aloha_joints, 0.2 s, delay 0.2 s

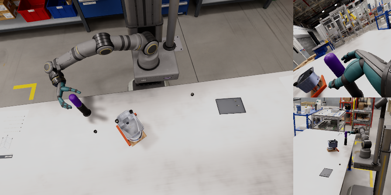R joints 65 58 -22 60 89 102 -38, 361 -400 164, 43 86 -28, 89 -46 -1, 72, tips 13 -3 104, 18 81 105, 3 82 105. Torso joints 430. Base. Camera 757 -41 870, -46 0 -89, 9 100 -4
[1.133, 1.011, -0.381, 1.039, 1.560, 1.788, -0.667, 0.89, 0.013, -0.003, 0.104, 0.018, 0.081, 0.105, 0.003, 0.082, 0.105, 0.430, 0.000, 0.000, 0.000]

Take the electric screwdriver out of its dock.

[1.072, 0.944, -0.386, 1.212, 1.543, 1.736, -0.798, 0.89, 0.013, -0.003, 0.104, 0.018, 0.081, 0.105, 0.003, 0.082, 0.105, 0.430, 0.000, 0.000, 0.000]
